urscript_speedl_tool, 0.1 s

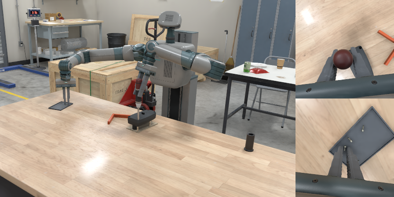R -528 715 2035, -1 100 3, -96 0 -27, 11. L -36 504 1616, -28 94 -20, -57 0 82, 33. Camera 730, 1 31 95, 100 -3 0

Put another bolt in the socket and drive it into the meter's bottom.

speedl(in_tool([0.000, 0.000, 0.000, 0.01, 0.00, 0.04]), a=5) # right
rq_move(255) # right
speedl(in_tool([0.000, 0.000, 0.000, 0.00, 0.00, 0.00]), a=5) # left
rq_move(224) # left
